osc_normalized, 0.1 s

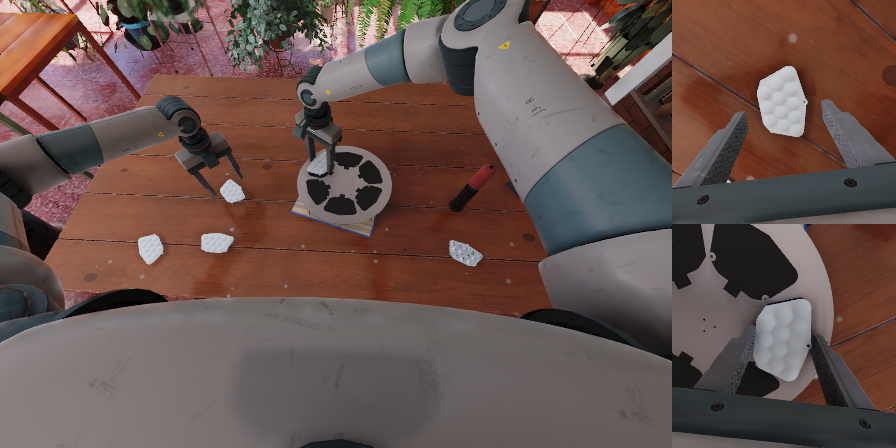R 637 78 86, 0 0 -100, 58 82 0, 66. L 563 386 58, 0 -1 -100, 68 -73 1, 88. Base. Camera 118 6 709, 43 2 -90, 5 -100 0

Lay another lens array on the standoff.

[0.000, 0.000, -0.010, 0.000, 0.000, 0.000, 0.13, 0.000, 0.000, -0.022, 0.000, 0.000, 0.000, -0.37, 0.000, 0.000, 0.000]
